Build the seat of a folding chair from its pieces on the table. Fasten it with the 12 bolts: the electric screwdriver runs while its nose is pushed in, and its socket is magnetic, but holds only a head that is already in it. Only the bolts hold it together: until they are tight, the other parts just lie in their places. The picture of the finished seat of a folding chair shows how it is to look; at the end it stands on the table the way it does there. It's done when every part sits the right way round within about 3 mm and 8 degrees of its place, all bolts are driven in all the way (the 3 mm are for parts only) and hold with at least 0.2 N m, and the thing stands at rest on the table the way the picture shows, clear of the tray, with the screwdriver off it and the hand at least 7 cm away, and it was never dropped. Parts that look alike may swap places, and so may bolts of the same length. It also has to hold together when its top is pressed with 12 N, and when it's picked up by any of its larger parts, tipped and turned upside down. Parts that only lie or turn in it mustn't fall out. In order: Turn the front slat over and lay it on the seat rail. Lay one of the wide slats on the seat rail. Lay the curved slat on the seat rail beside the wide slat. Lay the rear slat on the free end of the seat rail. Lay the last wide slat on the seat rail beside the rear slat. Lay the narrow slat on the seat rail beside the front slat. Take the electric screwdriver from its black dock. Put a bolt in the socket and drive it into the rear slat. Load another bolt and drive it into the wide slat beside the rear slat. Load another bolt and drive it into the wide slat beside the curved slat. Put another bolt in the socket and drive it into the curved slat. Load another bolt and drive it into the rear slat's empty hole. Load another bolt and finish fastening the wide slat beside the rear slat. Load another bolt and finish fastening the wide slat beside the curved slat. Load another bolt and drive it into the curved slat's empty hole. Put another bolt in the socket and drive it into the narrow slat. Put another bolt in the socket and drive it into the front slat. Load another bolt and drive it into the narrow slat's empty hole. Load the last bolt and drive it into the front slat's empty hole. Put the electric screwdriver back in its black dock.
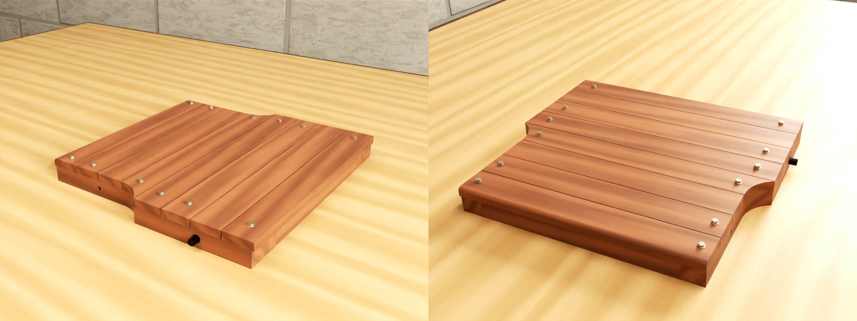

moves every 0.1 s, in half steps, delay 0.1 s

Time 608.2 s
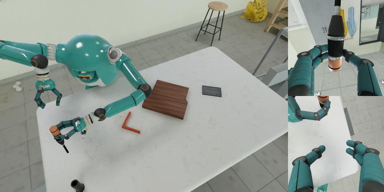C550 R373689396496591459405485475055t500463645i512535647m488535646e307637449 L386703363412497453546475415028t500521645i512476646m488476646e499705432

R511496496 L463524584480522506500i500527490e502540511
L464526580480520506500
L466522570484518507500
L472514555487514505500
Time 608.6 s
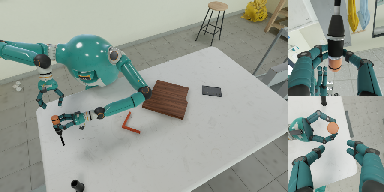C550 R375688395496591458405483473056t500463645i512535647m488536646e308637449 L379707378407489466536466413028t500521644i512476646m488476646e499712434

L482514537491508504500
L489506522493506503500t500471486m500527490
L494502511
hold
